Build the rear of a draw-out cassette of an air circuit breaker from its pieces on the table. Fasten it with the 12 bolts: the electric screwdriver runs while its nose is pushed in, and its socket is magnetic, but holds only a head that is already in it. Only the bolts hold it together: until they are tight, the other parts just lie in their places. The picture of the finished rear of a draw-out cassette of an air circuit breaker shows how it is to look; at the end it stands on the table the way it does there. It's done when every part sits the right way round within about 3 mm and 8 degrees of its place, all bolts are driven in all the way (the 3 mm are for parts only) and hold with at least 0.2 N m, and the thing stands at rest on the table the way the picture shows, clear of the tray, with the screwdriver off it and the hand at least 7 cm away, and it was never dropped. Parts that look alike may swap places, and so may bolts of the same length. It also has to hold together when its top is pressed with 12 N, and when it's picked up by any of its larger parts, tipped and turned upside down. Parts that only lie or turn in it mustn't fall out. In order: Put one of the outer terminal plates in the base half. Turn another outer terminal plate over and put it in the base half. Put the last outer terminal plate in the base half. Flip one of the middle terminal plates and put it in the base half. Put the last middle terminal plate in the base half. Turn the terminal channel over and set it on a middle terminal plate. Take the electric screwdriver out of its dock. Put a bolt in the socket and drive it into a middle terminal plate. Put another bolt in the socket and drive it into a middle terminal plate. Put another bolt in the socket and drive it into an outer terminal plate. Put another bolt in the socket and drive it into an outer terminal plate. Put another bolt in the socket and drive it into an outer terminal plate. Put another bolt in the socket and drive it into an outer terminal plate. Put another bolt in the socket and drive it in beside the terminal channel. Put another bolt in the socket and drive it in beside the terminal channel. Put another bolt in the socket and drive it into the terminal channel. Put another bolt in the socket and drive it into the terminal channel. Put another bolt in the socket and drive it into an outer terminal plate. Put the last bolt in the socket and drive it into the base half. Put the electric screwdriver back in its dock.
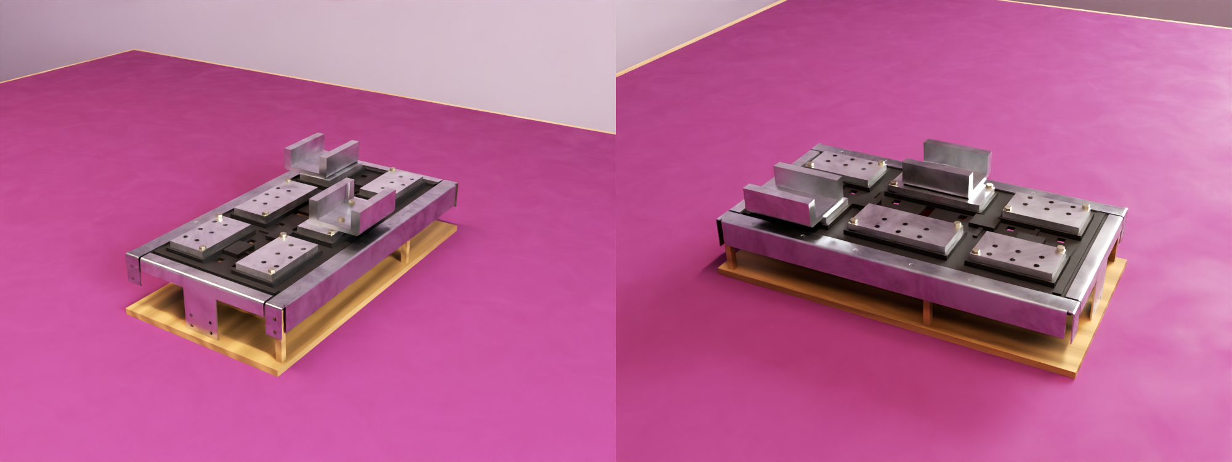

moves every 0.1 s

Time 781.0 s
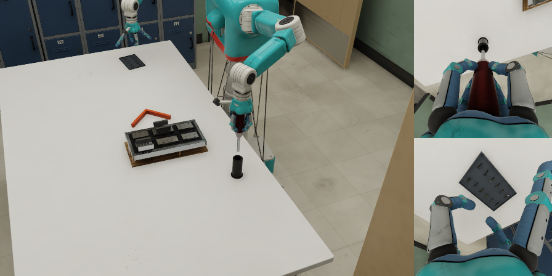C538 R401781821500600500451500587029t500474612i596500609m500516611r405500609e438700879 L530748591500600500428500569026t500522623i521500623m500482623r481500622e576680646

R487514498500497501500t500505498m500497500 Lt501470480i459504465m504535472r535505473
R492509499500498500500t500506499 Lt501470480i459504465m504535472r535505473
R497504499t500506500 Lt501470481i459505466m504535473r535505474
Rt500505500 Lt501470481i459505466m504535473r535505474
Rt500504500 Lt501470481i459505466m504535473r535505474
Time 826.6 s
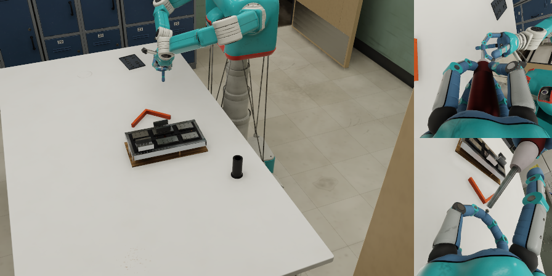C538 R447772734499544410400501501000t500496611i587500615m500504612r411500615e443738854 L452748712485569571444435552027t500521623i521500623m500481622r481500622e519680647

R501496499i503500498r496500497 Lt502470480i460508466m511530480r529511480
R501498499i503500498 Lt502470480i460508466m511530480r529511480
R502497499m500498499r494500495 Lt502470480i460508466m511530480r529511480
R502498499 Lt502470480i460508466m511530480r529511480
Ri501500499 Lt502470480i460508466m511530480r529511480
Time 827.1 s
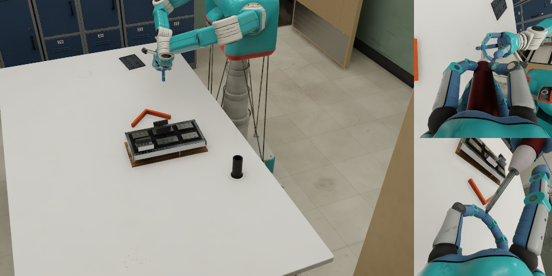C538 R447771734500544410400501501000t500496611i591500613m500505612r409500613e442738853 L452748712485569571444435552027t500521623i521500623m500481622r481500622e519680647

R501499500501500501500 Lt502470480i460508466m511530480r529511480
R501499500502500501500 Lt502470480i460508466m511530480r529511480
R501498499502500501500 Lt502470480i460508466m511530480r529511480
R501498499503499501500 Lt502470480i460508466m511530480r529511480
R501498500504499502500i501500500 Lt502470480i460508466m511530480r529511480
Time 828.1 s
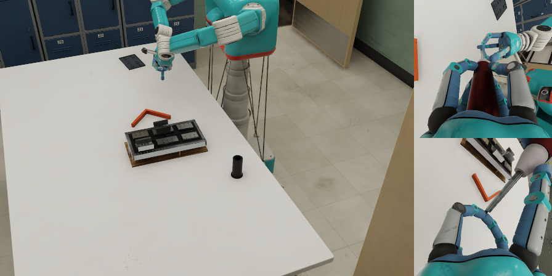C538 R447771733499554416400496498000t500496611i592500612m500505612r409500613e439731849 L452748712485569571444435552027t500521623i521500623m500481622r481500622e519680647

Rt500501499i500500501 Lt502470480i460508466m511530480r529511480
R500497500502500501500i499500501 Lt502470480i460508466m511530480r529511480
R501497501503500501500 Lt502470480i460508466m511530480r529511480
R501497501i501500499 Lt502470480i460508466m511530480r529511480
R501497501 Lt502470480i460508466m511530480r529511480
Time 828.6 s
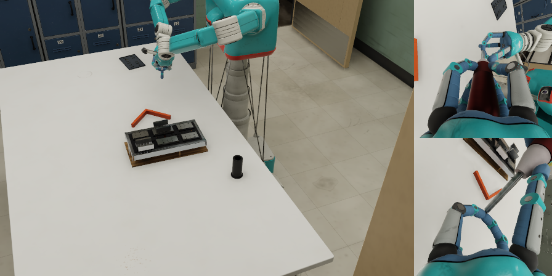C538 R447771733499558419400494497000t500496611i592500612m500505612r409500613e438727848 L452748712485569571444435552027t500521623i521500623m500481622r481500622e519680647

R500497501 Lt502470480i460508466m511530480r529511480
Lt502470480i460508466m511530480r529511480
Lt502470480i460508466m511530480r529511480
R502498500 Lt502470480i460508466m511530480r529511480
R502499500 Lt502470480i460508466m511530480r529511480
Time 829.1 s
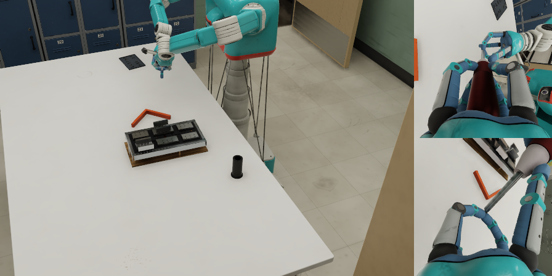C538 R447771733499558419400494497000t500496611i592500612m500504612r409500613e438727848 L452748712485569571444435552027t500521623i521500623m500481622r481500622e519680647

Lt502470480i460508466m511530480r529511480
R501498500 Lt502470480i460508466m511530480r529511480
Lt502470480i460508466m511530480r529511480
R501497500 Lt502470480i460508466m511530480r529511480
R501497501 Lt502470480i460508466m511530480r529511480
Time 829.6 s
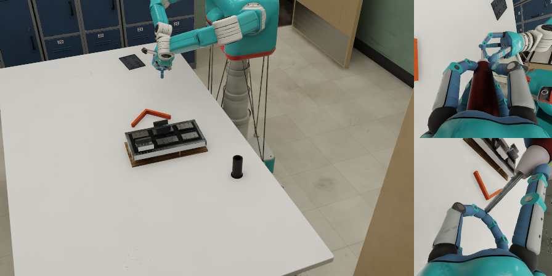C538 R447771733499558419400494497000t500496611i592500612m500504612r409500613e438727848 L452748712485569571444435552027t500521623i521500623m500481622r481500622e519680647

R500497501 Lt502470480i460508466m511530480r529511480
R500498502 Lt502470480i460508466m511530480r529511480
R500499502r497500497 Lt502470480i460508466m511530480r529511480
R501500502 Lt502470480i460508466m511530480r529511480
R501500502 Lt502470480i460508466m511530480r529511480
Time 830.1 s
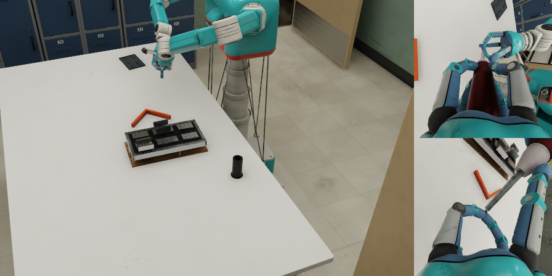C538 R447771734499558419400494497000t500496611i592500612m500504612r410500614e438727848 L452748712485569571444435552027t500521623i521500623m500481622r481500622e519680647

R501500502499500500500 Lt502470480i460508466m511530480r529511480
R500500502498500500500 Lt502470480i460508466m511530480r529511480
R500500503 Lt502470480i460508466m511530480r529511480
R500501504 Lt502470480i460508466m511530480r529511480
R501502505 Lt502470480i460508466m511530480r529511480
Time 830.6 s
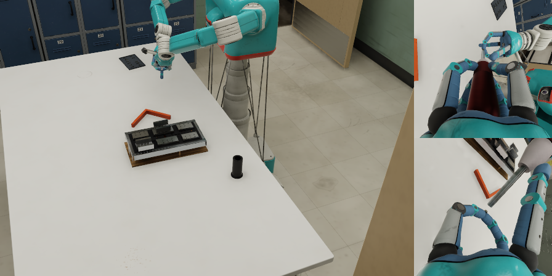C538 R446772736499557418400494498000t500496611i593500612m500504612r410500614e438729850 L452748712485569571444435552027t500521623i521500623m500481622r481500622e519680647

R500503504 Lt502470480i460508466m511530480r529511480
R500501503 Lt502470480i460508466m511530480r529511480
Lt502470480i460508466m511530480r529511480
Lt502470480i460508466m511529480r529511480
Lt502470480i460508466m511529480r529511480
Lt502470480i460508466m511530480r529511480
Lt502470480i460508466m511530480r529511480
Lt502470480i460508466m511529480r529511480
R501498500 Lt502470480i460508466m511529480r529511480
Lt502470480i460508466m511529480r529511480
Lt502470480i460508466m511529480r529511480
Lt502470480i460508466m511529480r529511480
Lt502470480i460508466m511529480r529511480
Lt502470480i460508466m511529480r529511480
Lt502470480i460508466m511529480r529511480
Lt502470480i460508466m511529480r529511480
Lt502470480i460508466m511529480r529511480
Lt502470480i460508466m511529480r529511480
Lt502470480i460508466m511529480r529511480
Lt502470480i460508466m511529480r529511480
Lt502470480i460508466m511529480r529511480
Lt502470480i460508466m511529480r529511480
Lt502470480i460508466m511529480r529511480
Lt502470480i460508466m511529480r529511480
Lt502470480i460508466m511529480r529511480
Lt502470480i460508466m511529480r529511480
Lt502470480i460508466m511529480r529511480
Lt502470480i460508466m511529480r529511480
Lt502470480i460508466m511529480r529511480
Lt502470480i460508466m511529480r529511480
Lt502470480i460508466m511529480r529511480
Lt502470480i460508466m511529480r529511480
Lt502470480i460508466m511529480r529511480
Lt502470480i460508466m511529480r529511480
Lt502470480i460508466m511529480r529511480
Lt502470480i460508466m511529480r529511480
Lt502470480i460508466m511529480r529511480
Lt502470480i460508466m511529480r529511480
Lt502470480i460508466m511529481r529511480
Lt502470480i460508466m511529481r529511480
Lt502470480i460508466m511529481r529511480
Lt502470480i460508466m511529480r529511480
Lt502470480i460508466m511529481r529511480
Lt502470480i460508466m511529481r529511480
Lt502470480i460508466m511529481r529511480
Lt502470480i460508466m511529481r529511480
Lt502470480i460508466m511529481r530511480
Lt502470480i460508466m511529481r530511480
Lt502470480i460508466m511529481r529511480
Lt502470480i460508466m511529481r529511480
Lt502470480i460508466m511529481r529511480
Lt502470480i460508466m511529481r530511480
Lt502470480i460508466m511529481r530511480
Lt502470480i460508466m511529481r530511480
Lt502470480i460508466m511529481r529511480
Lt502470480i460508466m511529481r529511480
Lt502470480i460508466m511529481r530511480
Rt500502498i501500499m500496497 Lt502470480i460508466m511529481r530511480
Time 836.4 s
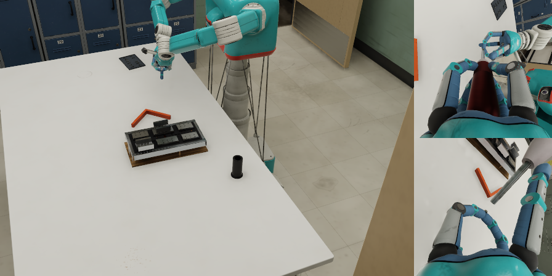C538 R446773736499557418400494497000t500496611i593500612m500504612r409500613e439729851 L452748712485569571444435552027t500521623i521500623m500481622r481500622e519680647

Rt500503498i499500500m500495497r498500499 Lt502470480i460508466m511529481r530511480
R500499502i499500501r499500499 Lt502470480i460508466m511529481r530511480
R500500502i499500501r501500500 Lt502470480i460508466m511529481r530511480
R501500502m500495496r501500501 Lt502470480i460508466m511529481r530511480
R501500502i499500500r504500503 Lt502470480i460508466m511529481r530511480
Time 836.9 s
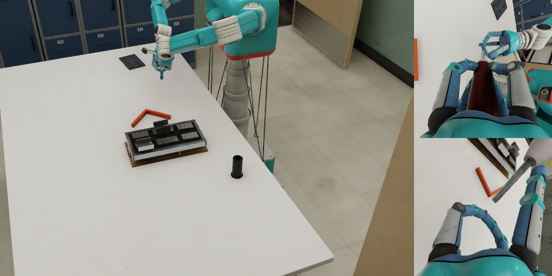C538 R446774737499557418400494497000t500496612i590500614m500504612r410500613e439730852 L452748712485569571444435552027t500521623i521500623m500481622r481500622e519680647

Rr505500503 Lt502470480i460508466m511529481r530511480
R501499501r502500502 Lt502470480i460508466m511529481r530511480
R501498501i496500503r502500501 Lt502470480i460508466m511529481r530511480
Rr502500501 Lt502470480i460508466m511529481r530511480
Ri495500503r501500501 Lt502470480i460508466m511529481r530511480
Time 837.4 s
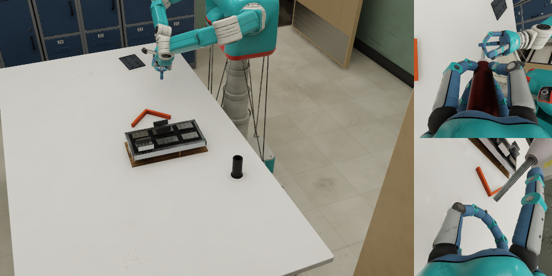C538 R446774738499557418400494497000t500496612i586500616m500504612r415500617e439730852 L452748712485569571444435552027t500521623i521500623m500481622r481500622e519680647

Ri498500501r502500501 Lt502470480i460508466m511529481r530511480
Lt502470480i460508466m511529481r530511480
Ri499500500r499500499 Lt502470480i460508466m511529481r530511480
Rr501500500 Lt502470480i460508466m511529481r530511480
Lt502470480i460508466m511529481r530511480
Ri501500500r501500501 Lt502470480i460508466m511529481r530511480
Lt502470480i460508466m511529481r530511480
L501496500t502470480i460508466m511529481r530511480
L501495499t502470480i460508466m511529481r530511480
R499498502501500499500 L502493496t502470480i460508466m511529481r530511480
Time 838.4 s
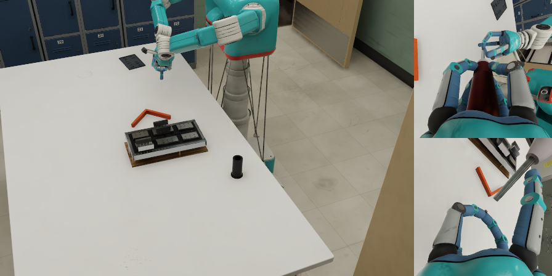C538 R446774737499557418400494497000t500496612i584500617m500504612r416500618e439730852 L452748712486569571444435552027t500521623i521500623m500481622r481500622e519679647

R498498505502501498500r499500499 L503491493t502470480i460508466m511529481r530511480
R494498511503503497500 L502490493t502470480i460508466m511529481r530511480
R491498517505504496500r500500499 L501490494t502470480i460508466m511529481r530511480
R488498521507505494500r501500500 L501492495t502470480i460508466m511529481r530511480
R487498523508506493500e494477512 L502494496t502470480i460508466m511529481r530511480
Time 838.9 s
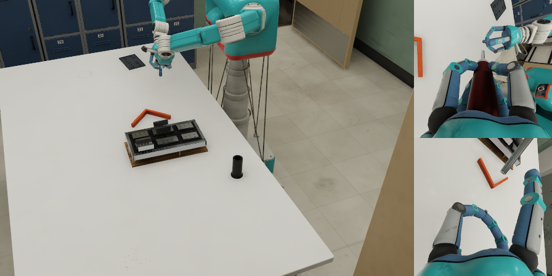C538 R442774744499563422400502503000t500496612i584500618m500504612r416500617e437724856 L452745708485569571444435552027t500521623i521500623m500481622r481500622e522678646

R486499525508506493500 L502495498t502470480i460508466m511529481r530511480
R486499526509506493500 Lt502470480i460508466m511529481r530511480
R486500527509506493500 Lt502470480i460508466m511529481r530511480
R485499526508507494500 Lt502470480i460508466m511529481r530511480
R484500527509508494500 Lt502470480i460508466m511529481r530511480
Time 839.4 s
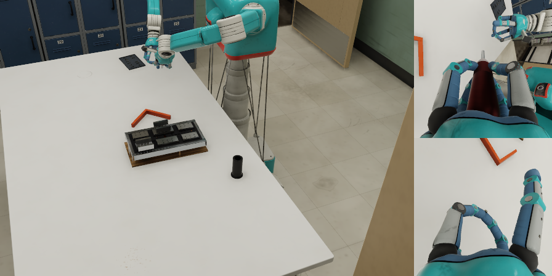C538 R434775759499574433402513517000t500496612i584500618m500504612r417500617e435714864 L453744708485569571444435552027t500521623i521500623m500481622r481500622e523678646

R484500527509508494500 Lt502470480i460508466m511529481r530511480
R484501526509507494500 Lt502470480i460508466m511529481r530511480
R485501526508507494500 Lt502470480i460508466m511529481r530511480
R485501526508508495500 Lt502470480i460508466m511529481r530511480
R485501526509508495500 Lt502470480i460508466m511529481r530511480
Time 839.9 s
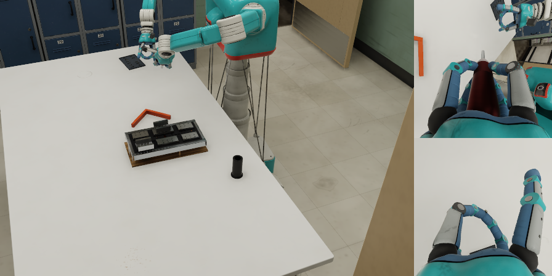C538 R425777774499584446408520533000t500496612i584500618m500504612r417500617e436708870 L453744708485569571444435552027t500521623i521500623m500481622r481500622e523678646

R485502526509508495500 Lt502470480i460508466m511529481r530511480
R486503527509509496500 Lt502470480i460508466m511529481r530511480
R486505527509509496500 Lt502470480i460508466m511529481r530511480
R486506526508509496500 Lt502470480i460508466m511529481r530511480
R486507525508509496500 Lt502470480i460508466m511529481r530511480
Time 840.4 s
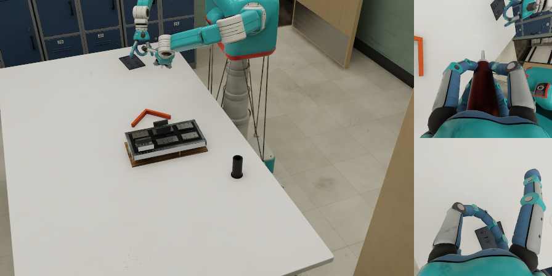C538 R416780788499592461417521551000t500496612i584500618m500504612r417500617e437706874 L453744708485569571444435552027t500521623i521500623m500481622r481500622e522678646

R486508524509509497500e500496501 Lt502470480i460508466m511529481r530511480
R485510525509509497500 Lt502470480i460508466m511529481r530511480
R485511526509509497500 Lt502470480i460508466m511529481r530511480
R485514527509509498500 Lt502470480i460508466m511529481r530511480
R486514526508509498500 Lt502470480i460508466m511529481r530511480
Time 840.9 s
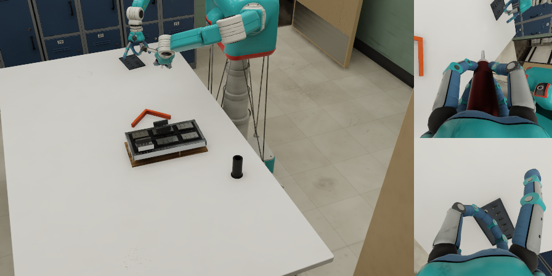C538 R408787803499597477428516568000t500496612i584500618m500504612r417500617e437706875 L453744708485569571444435552027t500521623i521500623m500481622r481500622e523678646

R487513525508509498500 Lt502470480i460508466m511529481r530511480
R488512523507509499500 Lt502470480i460508466m511529481r530511480
R490511519506507500500 Lt502470480i460508466m511529481r530511480
R492509515505505500500 Lt502470480i460508466m511529481r530511480
R493507512504504500500 Lt502470480i460508466m511529481r530511480
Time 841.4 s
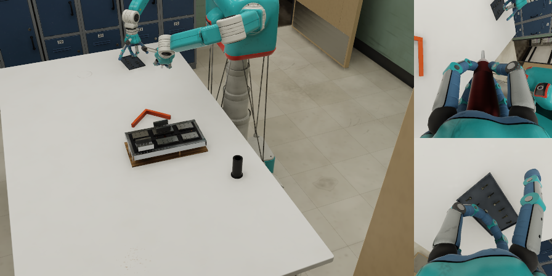C538 R401795815499599489439508579000t500496612i584500618m500504612r417500617e437708875 L453744708485569571444435552027t500521623i521500623m500481622r481500622e523678646

R495506509504504500500 Lt502470480i460508466m511529481r530511480
R496506508503504500500 Lt502470480i460508466m511529481r530511480
R495505509503503500500 Lt502470480i460508466m511529481r530511480
R495506509503503500500 Lt502470480i460508466m511529481r530511480
R495506508503503500500 Lt502470480i460508466m511529481r530511480
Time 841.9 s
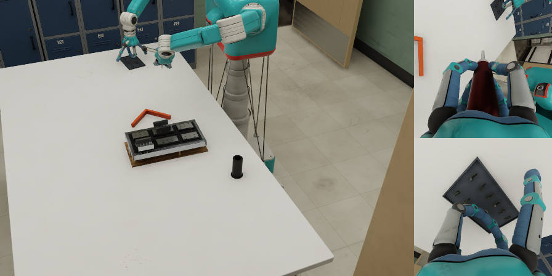C538 R398799820499600495445504583000t500496612i584500618m500504612r417500617e437710873 L453744708485569571444435552027t500521623i521500623m500481622r481500622e523678646

R495507509503503500500 Lt502470480i460508466m511529481r530511480
R496507509502503500500 Lt502470480i460508466m511529481r530511480
R497507507502502500500 Lt502470480i460508466m511529481r530511480
R497506505502502500500 Lt502470480i460508466m511529481r530511480
R498505503 Lt502470480i460508466m511529481r530511480
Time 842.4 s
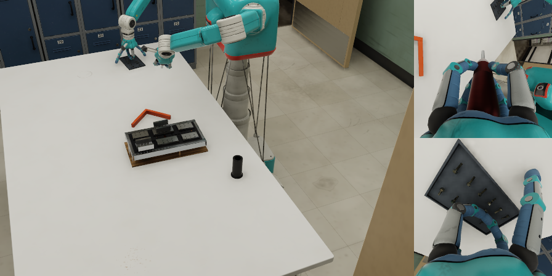C538 R396804824500600500449500586000t500496612i584500618m500504612r417500617e437713871 L453744708485569571444435552027t500521623i521500623m500481622r481500622e523678646

R500505502 Lt502470480i460508466m511529481r530511480
R501503501 Lt502470480i460508466m511529481r530511480
R501501500 Lt502470480i460508466m511529481r530511480
R501500500 Lt502470480i460508466m511529481r530511480
Lt502470480i460508466m511529481r530511480
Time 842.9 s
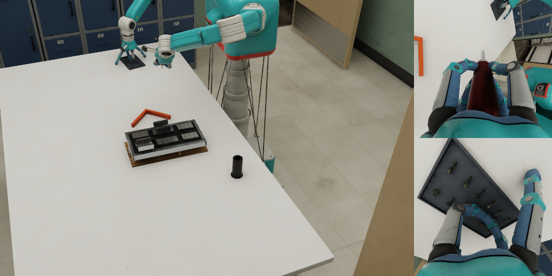C538 R396806824500600500449500586000t500496612i584500617m500504612r416500617e437715870 L453744708485569571444435552027t500521623i521500623m500481622r481500622e523678646

Lt502470480i460508466m511529481r530511480
Lt502470480i460508466m511529481r530511480
Lt502470480i460508466m511529481r530511480
Lt502470480i460508466m511529481r530511480
Lt502470480i460508466m511529481r530511480
Rm500496497 Lt502470480i460508466m511529481r530511480
Rt500501499m500498499 Lt502470480i460508466m511529481r530511480
Rt500499500m500501500 Lt502470480i460508466m511529481r530511480
Rt500498500m500502500 Lt502470480i460508466m511529481r530511480
Rt500496500m500504500 Lt502470480i460508466m511529481r530511480
Rt500495500m500505500 Lt502470480i460508466m511529481r530511480
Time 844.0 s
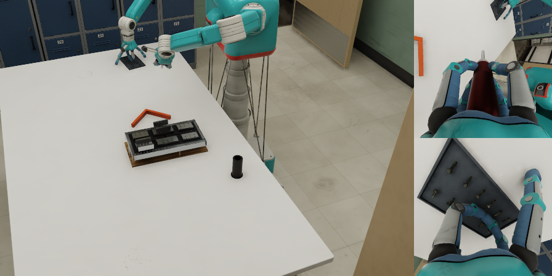C538 R396806824500600500449500586000t500494612i584500617m500506612r416500617e437715870 L453744708485569571444435552027t500521623i521500623m500481622r481500622e523678646

Rt500493500i504500497m500508500r496500498 Lt502470480i460508466m511529481r530511480
Ri505500496r491500494 Lt502470480i460508466m511529481r530511480
Ri511500491m500504500r490500494 Lt502470480i459508466m511529481r530511480
Ri509500493r491500493 Lt502470480i459508466m511529481r530511480
R501498500i505500496 Lt502470480i460508465m511529481r530511479
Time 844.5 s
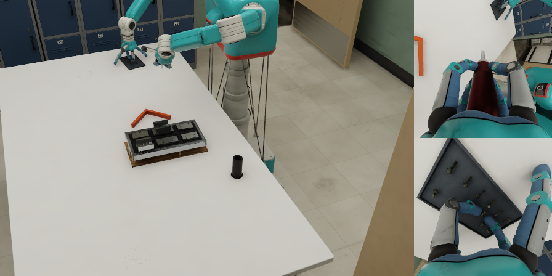C538 R396806824500600500449500586012t500487612i593500611m500513612r407500611e437715870 L453744708485569571444435552027t500521623i521500623m500481622r481500622e523678646

Ri502500498 Lt502470480i460508465m511529481r530511479
Ri502500499 Lt502470480i460508465m511529481r530511479
Lt502470480i460508466m511529481r530511479
Lt502470480i460508466m511529481r530511479
Lt502470480i460508466m511529481r530511479
Lt502470480i460508466m511529481r530511479
Lt502470480i460508466m511529481r530511479
Lt502470480i460508466m511529481r530511479
R501497500 Lt502470480i460508466m511529481r530511479
R501496500 Lt502470480i460508466m511529481r530511479
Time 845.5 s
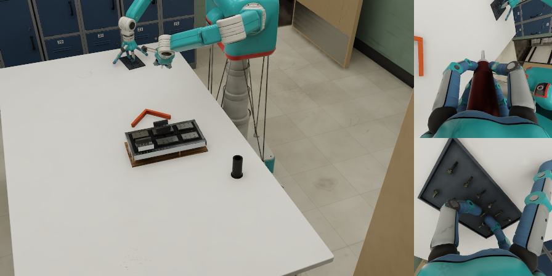C538 R396806824500600500449500586012t500487612i596500608m500513612r404500608e437715870 L453744708485569571444435552027t500521623i521500623m500481622r481500622e523678646

R501492501 Lt502470480i460508466m511529481r530511479
R501488501 Lt502470480i460508466m511529481r530511479
R501483500 Lt502470480i460508466m511529481r530511479
R501480500e499485504 Lt502470480i460508466m511529481r530511479
R501479500 L501498500t502470480i460508466m511529481r530511479
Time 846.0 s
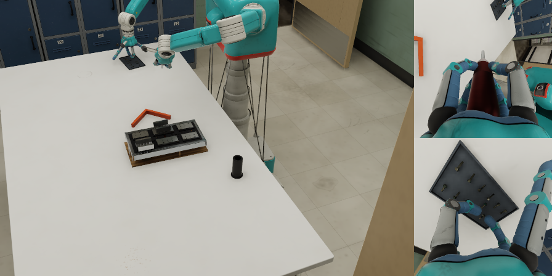C538 R396799824499600500449500586012t500487612i596500608m500513612r404500608e437710872 L453744708485569571444435552027t500521623i521500623m500481622r481500622e523678646

R501480500 Lt502470480i460508466m511529481r530511479
R501484500 Lt502470480i460508466m511529481r530511479
R501489500 Lt502470480i460508466m511529481r530511479
R501494500 Lt502470480i460508466m511529481r530511479
Lt502470480i460508466m511529481r530511479
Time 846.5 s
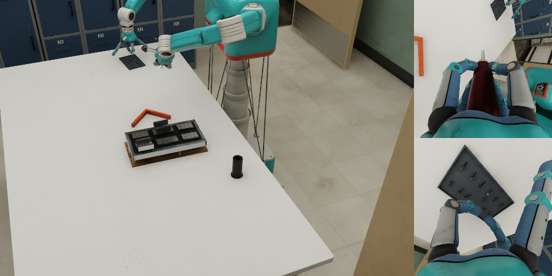C538 R396794824500600500449500586012t500487612i596500608m500513612r404500608e437706874 L453744708485569571444435552027t500521623i521500623m500481622r481500622e523678646

Lt502470480i460508466m511529481r530511479
Lt502470480i460508466m511529481r530510479
Lt502470480i460508466m511529481r530510479
Lt502470480i460508466m511529481r530510479
Lt502470480i460508466m511529481r530510479
Lt502470480i460508466m511529481r530510479
Lt502470480i460508466m511529481r530510479
Lt502470480i460508466m511529481r530510479
Lt502470480i460508466m511529481r530510479
Lt502470480i460508466m511529481r530510479
Lt502470480i460508466m511529481r530510479
Lt502470480i460508466m511529481r530510479
Lt502470480i460508466m511529481r530510479
Lt502470480i460508466m511529481r530510479
Lt502470480i460508466m511529481r530510479
Lt502470480i460508466m511529481r530510479
Lt502470480i460508466m511529481r530510479
Lt502470480i460508466m511529481r530510479
Lt502470480i460508466m511529481r530510479
Lt502470480i460508466m511529481r530510479
Lt502470480i460508466m511529481r530510479
Lt502470480i460508466m511529481r530510479
Lt502470480i460508466m511529481r530510479
Lt502470480i460508466m511529481r530510479
Lt502470480i460508466m511529481r530510479
Lt502470480i460508466m511529481r530510479
Lt502470480i460508466m511529481r530510479
Lt502470480i460508466m511529481r530510479
Lt502470480i460508466m511529481r530510479
Lt502470480i460508466m511529481r530510479
Lt502470480i460508466m511529481r530510479
Lt502470480i460508466m511529481r530510479
Lt502470480i460508466m511529481r530510479
Lt502470480i460508466m511529481r530510479
Lt502470480i460508466m511529481r530510479
Lt502470480i460508466m511529481r530510479
Lt502470480i460508466m511529481r530510479
Lt502470480i460508466m511529481r530510479
Lt502470480i460508466m511529481r530510479
Lt502470480i460508466m511529481r530510479
Lt502470480i460508466m511529481r530510479
Lt502470480i460508466m511529481r530510479
Lt502470480i460508466m511529481r530510479
Lt502470480i460508466m511529481r530510479
Lt502470480i460508466m511529481r530510479
Lt502470480i460508466m511529481r530510479
Lt502470480i460508466m511529481r530510479
Lt502470480i460508466m511529481r530510479
Lt502470480i460508466m511529481r530510479
Lt502470480i460508466m511529481r530510479
Lt502470480i460508466m511529481r530510479
Lt502470480i460508466m511529481r530510479
Lt502470480i460508466m511529481r530510479
Lt502470480i460508466m511529481r530510479
Lt502470480i460508466m511529481r530510479
Lt502470480i460508466m511529481r530510479
Lt502470480i460508466m511529481r530510479
Lt502470480i460508466m511529481r530510479
Lt502470480i460508466m511529481r530510479
R500501501500499500500 Lt502470480i460508466m511529481r530510479
R500505501500497500500 Lt502470480i460508466m511529481r530510479
R501509501500496500500 Lt502470480i460508466m511529481r530510479
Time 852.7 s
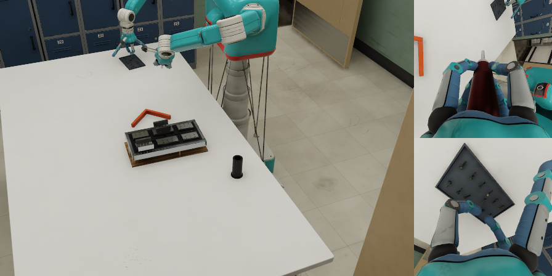C538 R396796824500600500447500585012t500487612i596500608m500513612r404500608e437707873 L453744708485569571444435552027t500521623i521500623m500481622r481500622e523678646

R502512501500495500500 Lt502470480i460508466m511529481r530510479
R502514502500494500500 Lt502470480i460508466m511529481r530510479
R501514502500494500500 Lt502470480i460508466m511529481r530510479
R501513501500495501500 Lt502470480i460508466m511529481r530510479
R501511501 Lt502470480i460508466m511529481r530510479
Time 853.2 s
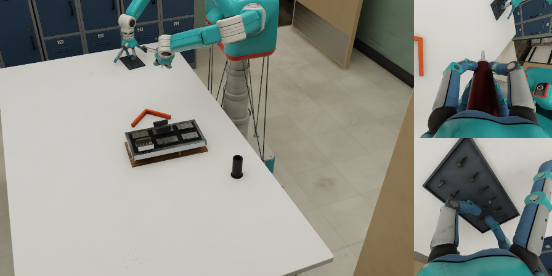C538 R396804825499600500439500579012t500487612i596500608m500513612r404500608e437712872 L452744708485569571444435552027t500521623i521500623m500481622r481500622e523678646

R502508501500499500500 Lt502470480i460508466m511529481r530510479
R501504501 Lt502470480i460508466m511529481r530510479
Lt502470480i460508466m511529481r530510479
R500499500 Lt502470480i460508466m511529481r530510479
Lt502470480i460508466m511529481r530510479
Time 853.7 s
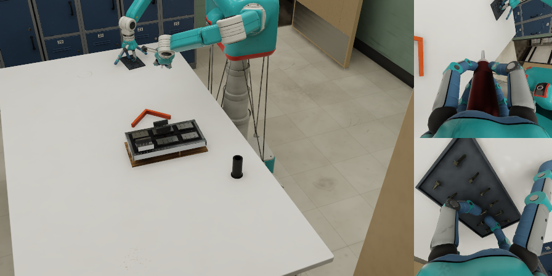C538 R396806825500600500438500579012t500487612i596500608m500513612r404500608e437714871 L453744708485569571444435552027t500521623i521500623m500481622r481500622e523678646

Lt502470480i460508466m511529481r530510479
R501498501 Lt502470480i460508466m511529481r530510479
Lt502470480i460508466m511529481r530510479
Lt502470480i460508466m511529481r530510479
Lt502470480i460508466m511529481r530510479
Lt502470480i460508466m511529481r530510479
R501499500 Lt502470480i460508466m511529481r530510479
R501500500 Lt502470480i460508466m511529481r530510479
R501501500 Lt502470480i460508466m511529481r530510479
R501501501 Lt502470480i460508466m511529481r530510479
R501501501t500499500 Lt502470480i460508466m511529481r530510479
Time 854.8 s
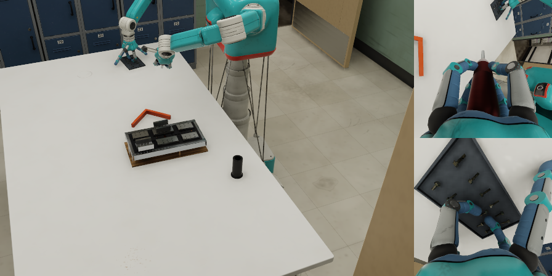C538 R396807825499600500439500579012t500487611i596500608m500513611r404500608e437715871 L453744708485569571444435552027t500521623i521500623m500481622r481500622e523678646

Lt502470480i460508466m511529481r530510479
Lt502470480i460508466m511529481r530510479
Lt502470480i460508466m511529481r530510479
Rm500501501 Lt502470480i460508466m511529481r530510479
Lt502470480i460508466m511529481r530510479
Rt500499501m500502501 Lt502470480i460508466m511529481r530510479
Lt502470480i460508466m511529481r530510479
Lt502470480i460508466m511529481r530510479
Lt502470480i460508466m511529481r530510479
Rt500499502 Lt502470480i460508466m511529481r530510479
Rm500502502 Lt502470480i460508466m511529481r530510479
Lt502470480i460508466m511529481r530510479
Lt502470480i460508466m511529481r530510479
Rm500502502 Lt502470480i460508466m511529481r530510479
Rt500498502 Lt502470480i460508466m511529481r530510479
Lt502470480i460508466m511529481r530510479
Lt502470480i460508466m511529481r530510479
Lt502470480i460508466m511529481r530510479
Lt502470480i460508466m511529481r530510479
Lt502470480i460508466m511529481r530510479
Rm500503502 Lt502470480i460508466m511529481r530510479
Rt500497502 Lt502470480i460508466m511529481r530510479
Lt502470480i460508466m511529481r530510479
Lt502470480i460508466m511529481r530510479
Lt502470480i460508466m511529481r530510479
Lt502470480i460508466m511529481r530510479
Lt502470480i460508466m511529481r530510479
Lt502470480i460508466m511529481r530510479
Lt502470480i460508466m511529481r530510479
Lt502470480i460508466m511529481r530510479
Lt502470480i460508466m511529481r530510479
Lt502470480i460508466m511529481r530510479
Rt500497503 Lt502470480i460508466m511529481r530510479
Rt500504501m500496501 Lt502470480i460508466m511529481r530510479
Lt502470480i460508466m511529481r530510479
Rt500505500m500495500 Lt502470480i460508466m511529481r530510479
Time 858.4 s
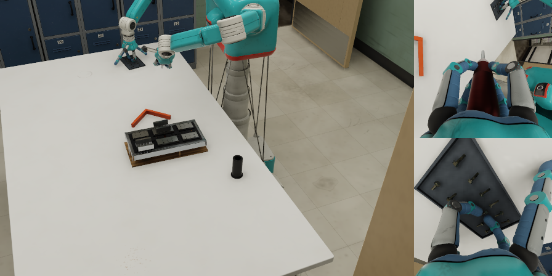C538 R396807825499600500439500579006t500491611i596500608m500510611r404500608e437715871 L453744708485569571444435552027t500521623i521500623m500481622r481500622e523678646

Rt500505500m500495500 Lt502470480i460508466m511529481r530510479
Rt500505500m500495500 Lt502470480i460508466m511529481r530510479
Rt500504500m500495500 Lt502470480i460508466m511529481r530510479
Rt500501499m500498499 Lt502470480i460508466m511529481r530510479
Rt500502497i499500501m500495496r502500502 Lt502470480i460508466m511529481r530510479
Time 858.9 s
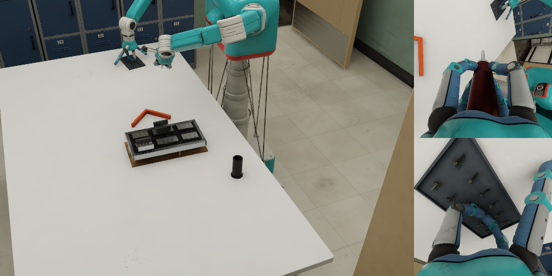C538 R396807825499600500439500579000t500495611i596500608m500506611r404500609e437715871 L453744708485569571444435552027t500521623i521500623m500481622r481500622e523678646

Rt500504497i498500502m500494496r503500503 Lt502470480i460508466m511529481r530510479
Rr504500503e502506502 Lt502470480i460508466m511529481r530510479
Ri498500502 Lt502470480i460508466m511529481r530510479
Lt502470480i460508466m511529481r530510479
R501500500r501500501 Lt502470480i460508466m511529481r530510479
R501498500 Lt502470480i460508466m511529481r530510479
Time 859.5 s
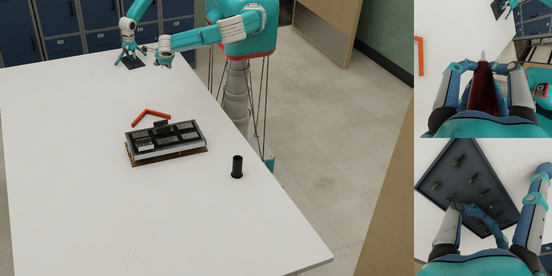C538 R396807825499600500439500579000t500495611i594500611m500506611r408500612e438716871 L453744708485569571444435552027t500521623i521500623m500481622r481500622e523678646

R501496500 Lt502470480i460508466m511529481r530510479
R501493500 Lt502470480i460508466m511529481r530510479
R501491500t500505497i499500501m500493495r501500501 Lt502470480i460508466m511529481r530510479
R501491500m500492494r502500501 Lt502470480i460508466m511529481r530510479
R501493501t500505496m500491494 Lt502470480i460508466m511529481r530510479
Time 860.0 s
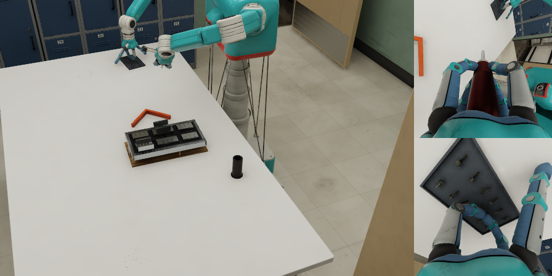C538 R396804825500600500439500579000t500495611i593500611m500506611r410500614e437714872 L453744708485569571444435552027t500521623i521500623m500481622r481500622e523678646

Rt500506495i499500501m500490492 Lt502470480i460508466m511529481r530510479
Rr501500501 Lt502470480i460508466m511529481r530510479
Rt500507494i498500501m500489491r502500501 Lt502470480i460508466m511529481r530510479
Rm500488490r502500502 Lt502470480i460508466m511529481r530510479
Rt500508494i499500501m500487490 Lt502470480i460508466m511529481r530510479
R501498500t500508493i496500503m500487489r502500501 Lt502470480i460508466m511529481r530510479
Rm500486488r502500501 Lt502470480i460508466m511529481r530510479
